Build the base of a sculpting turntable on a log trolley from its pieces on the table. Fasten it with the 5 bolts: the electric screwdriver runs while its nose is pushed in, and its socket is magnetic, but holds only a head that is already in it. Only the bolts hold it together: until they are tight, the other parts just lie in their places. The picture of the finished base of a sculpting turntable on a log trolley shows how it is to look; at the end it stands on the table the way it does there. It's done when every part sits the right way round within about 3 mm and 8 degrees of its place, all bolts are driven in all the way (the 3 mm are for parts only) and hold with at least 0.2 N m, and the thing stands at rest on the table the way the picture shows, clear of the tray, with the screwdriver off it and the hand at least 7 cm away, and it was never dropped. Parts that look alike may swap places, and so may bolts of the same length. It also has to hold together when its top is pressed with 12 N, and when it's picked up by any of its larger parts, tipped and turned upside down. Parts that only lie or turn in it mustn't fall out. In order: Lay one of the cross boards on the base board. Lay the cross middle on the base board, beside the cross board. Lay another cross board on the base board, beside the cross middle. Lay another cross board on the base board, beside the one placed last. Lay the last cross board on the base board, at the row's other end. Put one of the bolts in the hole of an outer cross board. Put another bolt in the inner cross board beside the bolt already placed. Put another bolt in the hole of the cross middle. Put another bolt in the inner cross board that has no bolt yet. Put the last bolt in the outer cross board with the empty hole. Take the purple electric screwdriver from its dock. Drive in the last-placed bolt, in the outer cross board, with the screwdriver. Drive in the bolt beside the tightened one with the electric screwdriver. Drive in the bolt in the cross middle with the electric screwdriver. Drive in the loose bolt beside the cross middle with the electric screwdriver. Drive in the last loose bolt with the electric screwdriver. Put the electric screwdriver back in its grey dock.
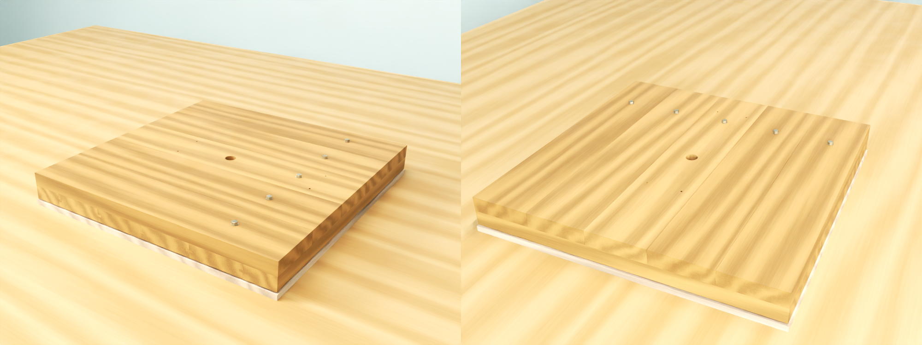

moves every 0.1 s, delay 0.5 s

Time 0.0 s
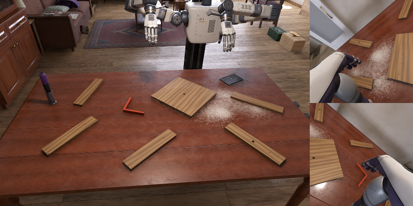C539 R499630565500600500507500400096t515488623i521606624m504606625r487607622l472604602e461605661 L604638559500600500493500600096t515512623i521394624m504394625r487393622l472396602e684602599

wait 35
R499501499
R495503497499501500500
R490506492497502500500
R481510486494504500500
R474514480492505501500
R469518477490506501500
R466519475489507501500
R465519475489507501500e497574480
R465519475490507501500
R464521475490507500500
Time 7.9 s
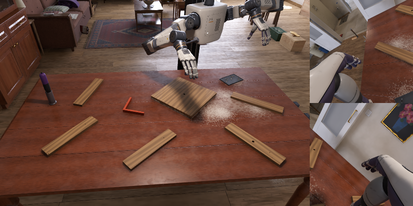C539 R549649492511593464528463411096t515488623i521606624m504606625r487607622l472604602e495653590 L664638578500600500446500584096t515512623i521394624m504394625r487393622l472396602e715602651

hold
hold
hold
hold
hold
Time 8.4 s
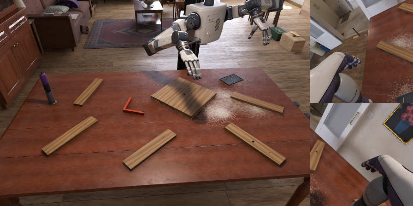C539 R551650491512593464529462412096t515488623i521606624m504606625r487607622l472604602e496653589 L665638578500600500445500584096t515512623i521394624m504394625r487393622l472396602e715602653

hold
hold
hold
hold
hold
hold
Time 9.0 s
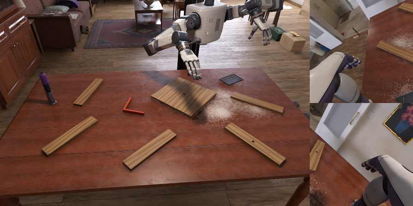C539 R551650491512593464529462412096t515488623i521606624m504606625r487607622l472604602e496653589 L665638578500600500445500584096t515512623i521394624m504394625r487393622l472396602e715602653

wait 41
R503501501500501500500
R510504502501502500500
R521509504502504499500
R533515508503507499500
R543520511504509499500t500504501i500495501m500495500r500495500l500497502
R548520512505510499500
R551518512505511498500t500504501i500493501m500495500r500495500l500497502
R551517510505511498500t500506500i500495500m500495500r500495500l500496502
R552517510505511499500t500503501i500499500m500499500l500496502
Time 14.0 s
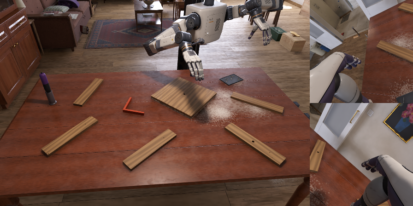C539 R556652492511593465525464410096t515488623i521606624m504606625r487607622l472604602e496652588 L665638578500600500445500584096t515512623i521394624m504394625r487393622l472396602e715602653

R552517510504510499500t500511502i500496501m500497500r500497500
R551518511504510499500t500520501i500491501m500495500
R550518511505510499500t501523500i500488501m500493500
R548517510505511499500t500514499i500493500
R549517511505511499500t500484498i500508499m500502500
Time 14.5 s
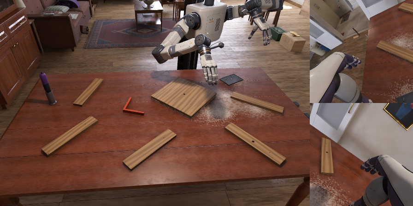C539 R580661497508596472507471405087t515495624i521596626m504599625r488599622l472599605e511661578 L665638578500600500445500584096t515512623i521394624m504394625r487393622l472396602e715602653

R549517511505511498500t499479499m500504500
R549518511505510498500
R549519510504510499500
R548520510504510499500
R548520510505511499500
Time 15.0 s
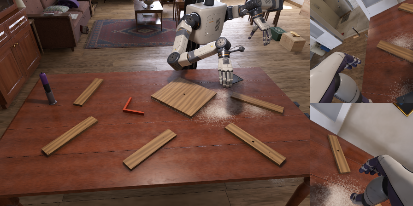C539 R604670502505597478489479403057t516518626i521586627m504592625r488597622l472597606e537670569 L665638578500600500445500584096t515512623i521394624m504394625r487393622l472396602e715602653

R549521510505511498500e550497506
R548523510505511499500
R547525511504510499500
R545529511504510499500
R543531510504511498500
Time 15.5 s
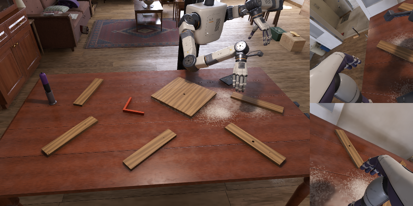C539 R628679507505599485472487405084t515497625i521596626m504596625r488597622l472597606e562673568 L665638578500600500445500584096t515512623i521394624m504394625r487393622l472396602e715602653

R538533508504510498500
R530532506503508498500
R519529504502505499500
R509521502
R503512501
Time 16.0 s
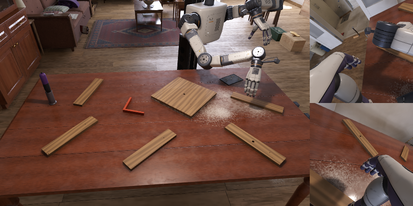C539 R651691513505600492455495411084t515497625i521596626m504596625r488597622l472597606e586672573 L665638578500600500445500584096t515512623i521394624m504394625r487393622l472396602e715602653

R501505500
hold
hold
hold
hold
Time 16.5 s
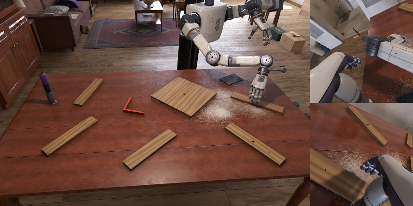C539 R662705515506600496446500416084t515497625i521596626m504596625r488597622l472597606e601670579 L665638578500600500445500584096t515512623i521394624m504394625r487393622l472396602e715602653

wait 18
R500502500
R500504500501501500500
R500509500
R500512500
R499514500500500499500
R499512500
R499509500
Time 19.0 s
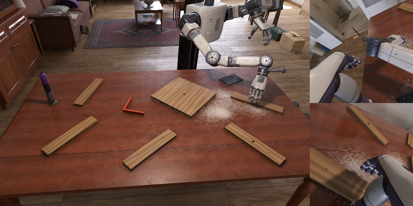C539 R662706515506600495446500416084t515497625i521596626m504596625r488597622l472597606e601670579 L665638578500600500445500584096t515512623i521394624m504394625r487393622l472396602e715602653

R501506500
R501503500
hold
hold
Rt500504500i500496500m500495500r500495500l500498501
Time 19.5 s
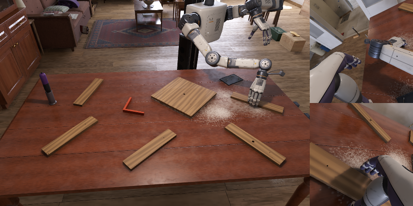C539 R662711515507600496445501416084t515497625i521596626m504596625r488597622l472597606e601672580 L665638578500600500445500584096t515512623i521394624m504394625r487393622l472396602e715602653

hold
Rt500504500i500496500m500495500r500495500l501497501
Rt500503500i500496500m500495500r500495500l501496502
Rt500503500i500496500m500495500r500495500
Rt500503500i500496500m500495500r500495500l500492502
Rt500503500i500496500m500495500r500495500l500495501
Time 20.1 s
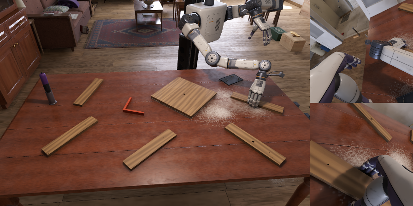C539 R662712515507600496445501416082t515498625i521595626m504595625r488595622l472597606e601672581 L665638578500600500445500584096t515512623i521394624m504394625r487393622l472396602e715602653

Rt500503500i500496500m500495500r500495500l499497500
Rt500503500i500496500m500499500r500495500l499501499
Rt500503500i500496500m500501500r499500500l499503498
Rt500503500i500496500r500501500l499503498
Rt500504500i500500499l499504498
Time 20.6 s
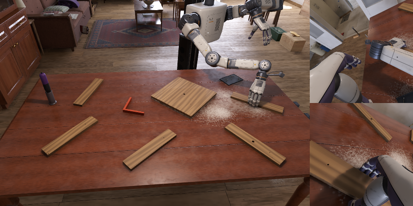C539 R662712515507600496445501416068t515504625i521588626m504586625r488587622l473589609e601672581 L665638578500600500445500584096t515512623i521394624m504394625r487393622l472396602e715602653

Rt500504500i500501500l499506498
Rt500505500i500497500m500498500r500499500l499508498
Rt501518498i500488499m500494499r500498500l499507498
Rt502531494i500482498m500491498r500496500l499503499
Rt502534493i500482498m500491499r500495500
Rt503535492i499479497m500489498l500498500
Rr500495499
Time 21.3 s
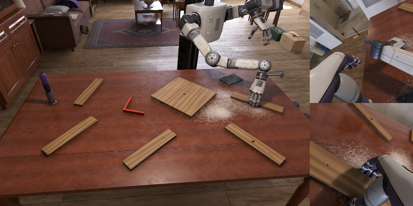C539 R662712515507600496445501416060t515509625i521584625m504585625r488584622l473583611e601672581 L665638578500600500445500584096t515512623i521394624m504394625r487393622l472396602e715602653

Rl500498500
R500500500500501500500
Rt502535492l500498500
hold
Rl500499500
Rl500499500
hold
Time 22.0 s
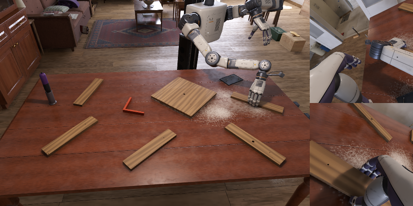C539 R662713515507600496446501416056t515512625i521582625m504583625r487583621l472586609e601672581 L665638578500600500445500584096t515512623i521394624m504394625r487393622l472396602e715602653

Rl500499500
Rl500499500
Rl500499500
Rl500499500
Rl500499500
Rl500499500
Rl500499500
Rl500499500
Rl500499500
Rl500499500
Rl500499500
Rl500499500
Rl500499500
R500498500l500499500
R500494500t502535492l500499500
R499487500r501495500l500499500
R498478498l500499500
R495472494l500499500
R487472484l500499500e492487486
R477476475500501501500t501535492l500498500
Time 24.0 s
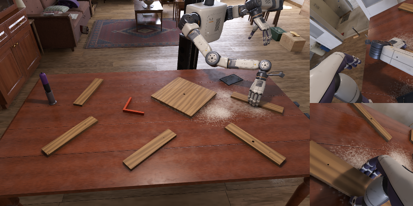C539 R662712515507600496445501416056t515512625i520582625m504583625r487583621l472579609e601672581 L665638578500600500445500584096t515512623i521394624m504394625r487393622l472396602e715602653

R468480468
R462482468500501500500
R456484471500501500500i500479497
R452485475500502500500
R450488479
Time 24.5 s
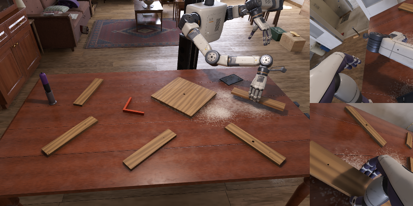C539 R660703512507600496445501417056t515512625i520582625m504583625r488583622l472578609e600669578 L665638579500600500445500584096t515512623i521394624m504394625r487393622l472396602e715602653

R449489482500502500500e460504488
R448491488
R447492492
R447493495500501500500
R446495497
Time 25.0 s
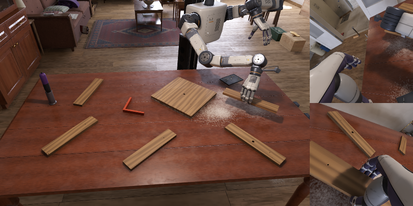C539 R638694497506600496443500418056t515512625i521582625m504583625r488583622l472576609e588667570 L665638578500600500445500584096t515512623i521394624m504394625r487393622l472396602e715602653

R445497498500502500500
R444499500
R446500503
R448500507500501501500e455504508
R448501510501502501500
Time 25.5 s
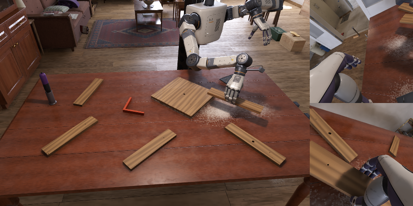C539 R613690492506600496441500419056t515512625i521582625m504583625r488583622l472576609e567670567 L665638578500600500445500584096t515512623i521394624m504394625r487393622l472396602e715602653

R448502512
R447503514500502500500
R448504516
R449505520m501489499
R452507524501501500500e451496526
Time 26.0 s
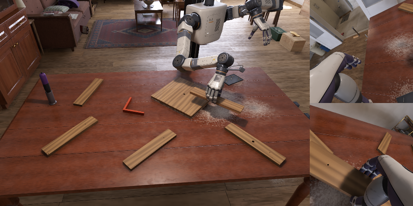C539 R586690494506600495439500420056t515512625i521582625m504583625r488583622l472576609e546674569 L665638578500600500445500584096t515512623i521394624m504394625r487393622l472396602e715602653

R454509529501502500500
R457511531
R461513534
R468514533500501501500
R476515527
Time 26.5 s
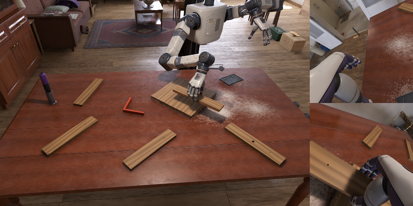C539 R561692502506600495438500422056t515512625i521582625m504583625r488583622l472576609e523676579 L665638578500600500445500584096t515512623i521394624m504394625r487393622l472396602e715602653

R484515519r500495499
R492512510501501500500
R497508504
Rr500495500
hold
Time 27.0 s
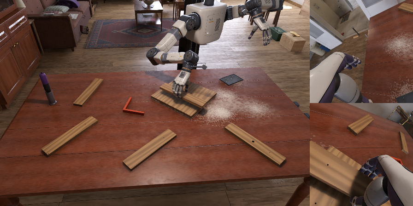C539 R542698518505600495436500423056t515512625i521582625m504583626r488583622l472576609e501674595 L665638578500600500445500584096t515512623i521394624m504394625r487393622l472396602e715602653

hold
hold
hold
hold
hold
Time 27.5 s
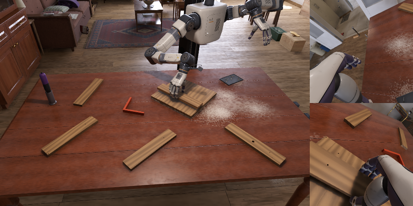C539 R539703521505600496435500424056t515512625i521582625m504583626r488583622l472576609e498676602 L665638578500600500445500584096t515512623i521394624m504394625r487393622l472396602e715602653

hold
hold
hold
hold
hold
hold
Rm500489498
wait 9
R500500500
R500502500
R500505500
R500507500
R500506500
R500505500
R500504500
R500503500
R500502500
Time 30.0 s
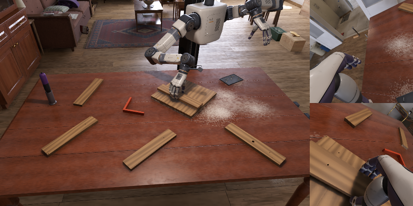C539 R539704521505600496435500424056t515512625i521582625m504583626r488583622l472576609e498676602 L665638578500600500445500584096t515512623i521394624m504394625r487393622l472396602e715602653

R501501499
R501500500
Rt502536490i500477496m500487497l500498500
R500500501i500477496m500487498r500494499
R499500501t503534491
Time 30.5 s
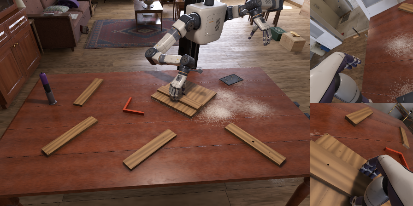C539 R539706521505600496435500424056t515512625i521582625m504583626r488583622l472576609e498677603 L665638578500600500445500584096t515512623i521394624m504394625r487393622l472396602e715602653

R499500500l500498500
R499500499m500488497
Rt503535490r500495500l500498500
R500500500l500498500
hold
Rl501500500
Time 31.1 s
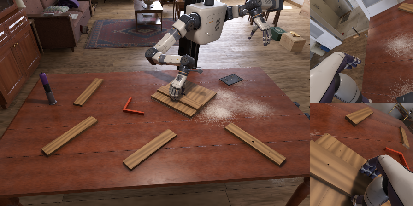C539 R539707521505600496435500424049t514515624i522579625m504580626r487580621l472575609e498677603 L665638578500600500445500584096t515512623i521394624m504394625r487393622l472396602e715602653

Rl500501500
hold
Rt504535490
hold
hold
hold
hold
hold
hold
hold
hold
hold
Rr501495499
Ri498478495
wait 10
Rt502524496i499486498m501493499r500497500
Rt500506500i500497500m500498500r500499500
Rt500499500i500501500m500502500r500502500l500502500
Rt500497500i500503500m500504500r500504500l500504500
R501501500t500489499i500511499m500511499r500509500l500515500
Rt500484499i500517499m500514499r500513500l501517499
Rt501490500i500510500m500508500r500509500
Rt501497500i500502500m500502500l501505499
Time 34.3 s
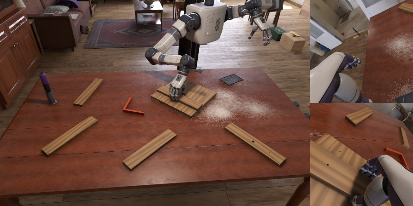C539 R539706521505600496435500424052t515513625i521579626m504580626r488580622l472573609e498677603 L665638578500600500445500584096t515512623i521394624m504394625r487393622l472396602e715602653

Rt500502500i500497500l500503499
Ri500498500
hold
hold
hold
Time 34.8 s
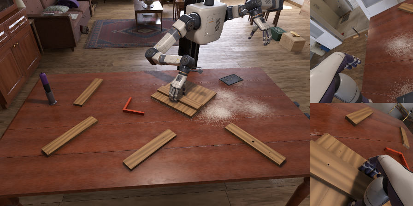C539 R539707521505600496435500424080t515499624i521594625m504593625r488593622l473592608e498677603 L665638578500600500445500584096t515512623i521394624m504394625r487393622l472396602e715602653

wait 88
R500499500
R500495500
R498489500e496494498
R493481500499502500500
R484477500500505500500t500496500i500504500m500504500r500504500l500503499
R471475500500508500500
R459477500500511500500
R449481501500513500500
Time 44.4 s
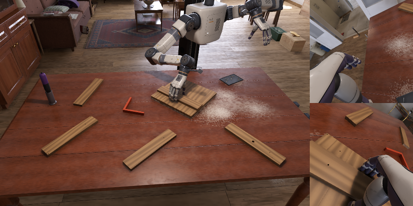C539 R539706521505600496435500424077t515501624i521592625m504593625r488593622l473594607e498677603 L665638578500600500445500584096t515512623i521394624m504394625r487393622l472396602e715602653

R445486502500515500500
R443490501500515500500e492498513
R442492500500515501500
R443495499500514501500
R442496499500514501500
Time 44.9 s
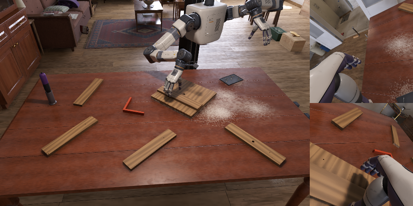C539 R529695521505600495428500430084t515497624i521596625m504596625r487597622l473596607e495673604 L665638578500600500445500584096t515512623i521394624m504394625r487393622l472396602e715602653

R441497499500514500500
R441497499500515500500e495494502
R443498499500515501500
R444497498499514501500
R444498499500514501500
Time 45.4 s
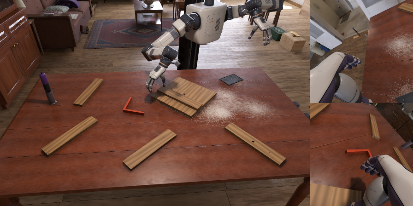C539 R501690522504600494413500450084t515497624i521596625m504596625r487597622l473596607e492673609 L665638578500600500445500584096t515512623i521394624m504394625r487393622l472396602e715602653

R443498499500514501500
R443499499500514501500e496484491
R443499498499514501500
R445499498499514501500
R446497499499514501500
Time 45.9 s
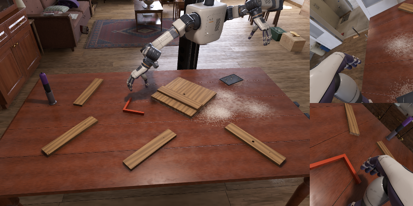C539 R473689522503600493404501472084t515497624i521596625m504596625r487597622l473596607e490671610 L665638578500600500445500584096t515512623i521394624m504394625r487393622l472396602e715602653

R448497499500513501500
R453496499500512501500
R464497499500509501500
R477497499499506502500
R489498499
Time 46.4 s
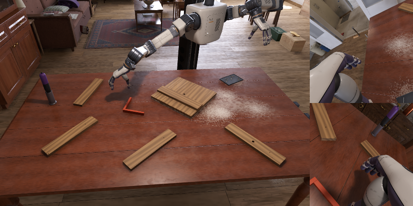C539 R445689521501600493400501495084t515497624i521596625m504596625r487597622l473596607e489663604 L665638578500600500445500584096t515512623i521394624m504394625r487393622l472396602e715602653

R496498499500501501500
hold
hold
hold
hold
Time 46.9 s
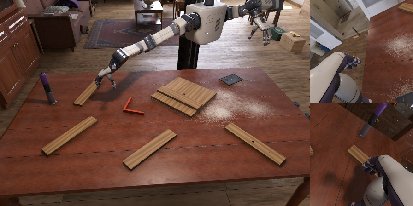C539 R425688522500600493401501513084t515497624i521596625m504596625r487597622l473596607e490650595 L665638578500600500445500584096t515512623i521394624m504394625r487393622l472396602e715602653

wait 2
B500500501
B500501507
B501502517
B503504529
B504506541
B504507551
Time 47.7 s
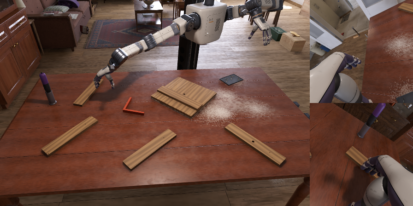C539 R424687521499600493401500514084t515497624i521596625m504596625r487597622l473596607e490648595 L665638578500600500445500584096t515512623i521394624m504394625r487393622l472396602e715602653

B505508560
B507509567
B508510572
B508510576
B509509579
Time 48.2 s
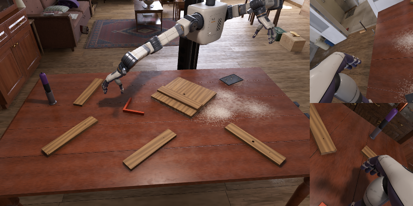C539 R443688505500600493400500504084t515497624i521596625m504596625r487597622l473596607e499648587 L677638586500600500437500578096t515512623i521394624m504394625r487393622l472396602e719602662

B510508580
B510508578
B510508576
B510506570
B510505564
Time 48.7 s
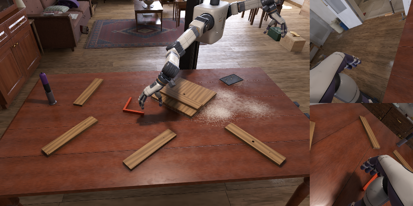C539 R502687472501600493403500478084t515497624i521596625m504596625r487597622l473596607e533648566 L708638610500600500419500559096t515512623i521394624m504394625r487393622l472396602e727602694

B508504556
B507503546
B505502535
B504501525
B502500513
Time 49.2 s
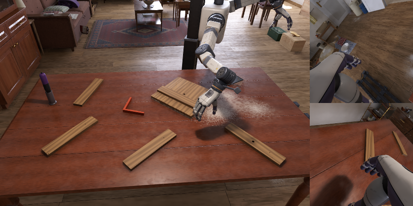C539 R572687453503600494412499452084t515497624i521596625m504596625r487597622l473596607e577648551 L732638642500600500406500534096t515512623i521394624m504394625r487393622l472396602e727602729

hold
hold
hold
hold
hold
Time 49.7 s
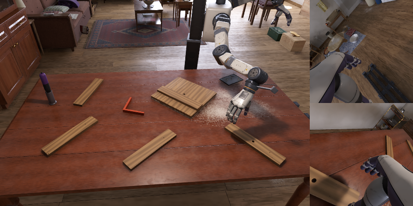C539 R609687450504600494420500440084t515497624i521596625m504596625r487597622l473596607e603648548 L740638660500600500402500521096t515512623i521394624m504394625r487393622l472396602e723602747

hold
hold
hold
hold
hold
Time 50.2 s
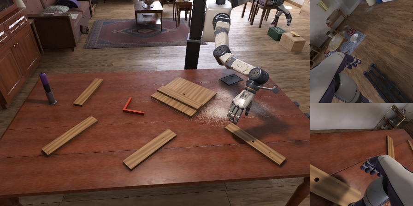C539 R609687450504600494420500440084t515497624i521596625m504596625r487597622l473596607e604648548 L740638660500600500402500521096t515512623i521394624m504394625r487393622l472396602e723602748

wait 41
R501503500
R502507500
R505514501
R506520500
R507525500500499500500
R506527499
R505527498
R503524498
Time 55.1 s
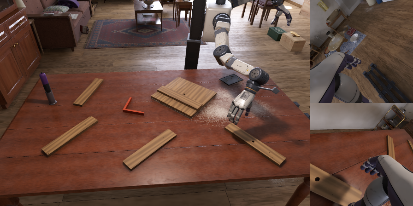C539 R609688450504600494420500440084t515497624i521596625m504596625r487597622l473596607e604649548 L740638660500600500402500521096t515512623i521394624m504394625r487393622l472396602e723602748

R502518499
R500512500
hold
hold
R500500500
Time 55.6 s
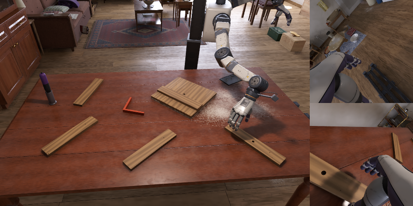C539 R612700449504600494421500439084t515497624i521596625m504596625r487597622l473596607e607653548 L740638660500600500402500521096t515512623i521394624m504394625r487393622l472396602e723602748

hold
hold
hold
hold
hold
